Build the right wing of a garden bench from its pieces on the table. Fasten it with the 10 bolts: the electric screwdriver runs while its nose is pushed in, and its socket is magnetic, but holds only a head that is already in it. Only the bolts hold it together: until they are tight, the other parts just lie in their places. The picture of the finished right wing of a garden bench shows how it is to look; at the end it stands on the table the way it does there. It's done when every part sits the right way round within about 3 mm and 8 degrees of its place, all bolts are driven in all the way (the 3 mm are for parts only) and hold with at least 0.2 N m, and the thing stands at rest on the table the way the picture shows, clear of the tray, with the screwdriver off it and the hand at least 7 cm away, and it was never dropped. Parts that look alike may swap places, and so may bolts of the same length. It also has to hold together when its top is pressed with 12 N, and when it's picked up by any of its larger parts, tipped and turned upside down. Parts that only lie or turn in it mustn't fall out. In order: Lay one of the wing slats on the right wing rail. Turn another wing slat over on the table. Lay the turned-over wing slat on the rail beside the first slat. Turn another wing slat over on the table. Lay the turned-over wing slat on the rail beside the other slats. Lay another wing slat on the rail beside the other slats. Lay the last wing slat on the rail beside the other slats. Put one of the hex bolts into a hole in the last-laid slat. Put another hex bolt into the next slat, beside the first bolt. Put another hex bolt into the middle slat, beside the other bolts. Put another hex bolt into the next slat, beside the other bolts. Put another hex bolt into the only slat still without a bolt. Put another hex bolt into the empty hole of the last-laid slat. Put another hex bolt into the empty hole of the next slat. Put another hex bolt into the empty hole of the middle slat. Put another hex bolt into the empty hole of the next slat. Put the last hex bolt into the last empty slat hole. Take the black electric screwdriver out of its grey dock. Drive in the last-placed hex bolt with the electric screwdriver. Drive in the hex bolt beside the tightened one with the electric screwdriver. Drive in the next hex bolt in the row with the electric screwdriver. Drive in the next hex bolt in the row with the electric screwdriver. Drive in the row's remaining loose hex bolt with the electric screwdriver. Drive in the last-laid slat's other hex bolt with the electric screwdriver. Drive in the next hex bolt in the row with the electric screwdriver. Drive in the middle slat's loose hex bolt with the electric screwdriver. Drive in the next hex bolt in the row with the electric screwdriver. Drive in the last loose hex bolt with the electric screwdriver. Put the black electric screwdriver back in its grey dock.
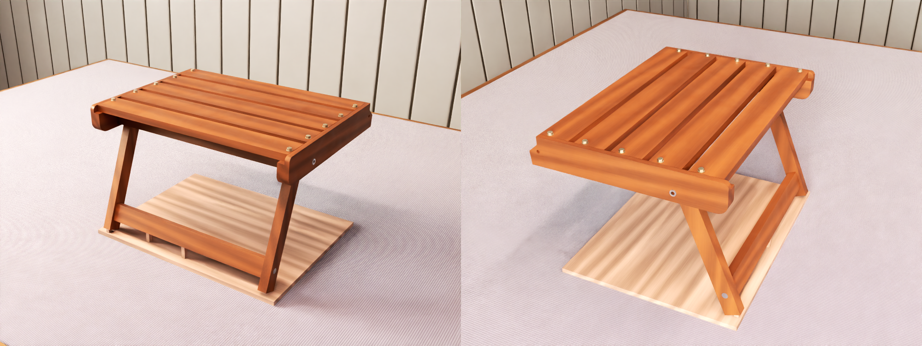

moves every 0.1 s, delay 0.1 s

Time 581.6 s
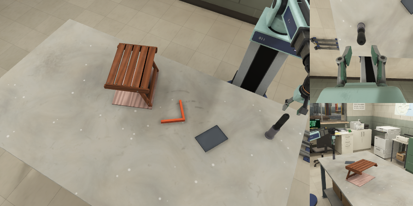C557 R650730390500600500408500539050e655677413

hold
hold
hold
hold
hold
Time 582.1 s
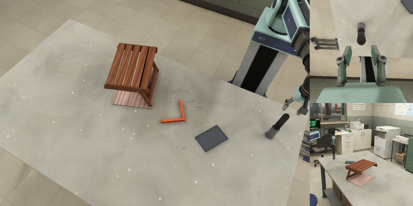C557 R650730390500600500408500539050e655677413

done
